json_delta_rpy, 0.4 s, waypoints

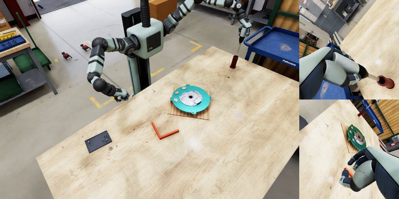R 409 -511 196, 0 0 -100, 30 95 0, 7, tips 14 25 91, 15 54 92, 6 36 62, -8 34 55. L 582 472 287, 2 -5 -100, -100 1 -2, 27, tips 13 -19 104, 20 -59 105, 6 -59 105, -8 -36 47. Base. Camera 1119 -851 983, -55 42 -72, 66 75 -7

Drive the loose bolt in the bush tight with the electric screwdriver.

{"right": {"position": {"x": -0.2, "y": 1.8, "z": 1.0}, "rotation": {"roll": -0.1, "pitch": 0.0, "yaw": 0.0}, "thumb": {"thumb_x": -0.1, "thumb_y": 0.1, "thumb_z": 0.0}, "index": {"index_x": 0.1, "index_y": 0.6, "index_z": 0.1}, "middle": {"middle_x": 0.0, "middle_y": 0.3, "middle_z": -0.5}, "ring": {"ring_x": 0.0, "ring_y": 0.1, "ring_z": -0.4}}, "left": {"position": {"x": -0.2, "y": 2.0, "z": 0.2}, "grip": 0.15, "thumb": {"thumb_x": 4.0, "thumb_y": -29.0, "thumb_z": -11.0}, "index": {"index_x": -2.2, "index_y": 14.9, "index_z": -4.8}, "middle": {"middle_x": -1.4, "middle_y": 14.0, "middle_z": -5.1}, "ring": {"ring_x": 0.0, "ring_y": 0.0, "ring_z": -0.1}}, "base": {"forward": 0.0, "left": -16.3, "turn_left": 0.0}}
